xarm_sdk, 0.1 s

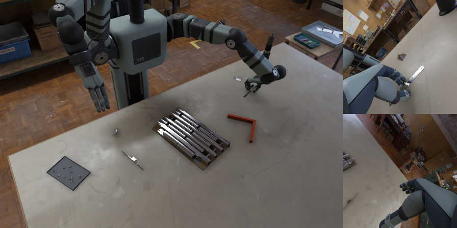R 446 -341 376, 0 0 -100, 100 0 0, 81, tips 13 -10 103, 18 89 104, 3 89 105, -11 90 102. L 406 466 13, -5 -1 -100, 97 25 -5, 20, tips 13 -23 104, 20 -55 106, 5 -56 105, -9 -34 55. Base. Camera 1088 -501 939, -58 39 -71, 55 84 1
right.set_servo_cartesian([445.9, -341.4, 376.0, -179.9, 0.1, 90.1])
right.set_gripper_position(850)
right.move_thumb(12.5, -10.3, 103.3)
right.move_index(17.8, 89.0, 104.3)
right.move_middle(3.3, 89.5, 105.3)
right.move_ring(-10.6, 89.9, 102.2)
left.set_servo_cartesian([405.8, 465.7, 13.0, -177.4, -0.2, 104.2])
left.set_gripper_position(212)
left.move_thumb(12.6, -23.1, 104.4)
left.move_index(20.1, -55.4, 105.6)
left.move_middle(5.0, -56.2, 104.9)
left.move_ring(-8.5, -33.9, 55.1)
base.move(0.0, 0.0, 0.0)

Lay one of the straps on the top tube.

right.set_servo_cartesian([445.8, -341.3, 376.2, -179.8, 0.0, 90.1])
left.set_servo_cartesian([405.5, 465.9, 11.7, -177.2, -0.2, 104.2])
left.set_gripper_position(129)
left.move_thumb(13.6, -31.1, 102.4)
left.move_index(19.1, -51.4, 104.6)
left.move_middle(5.0, -53.2, 104.0)
left.move_ring(-8.5, -33.9, 54.1)
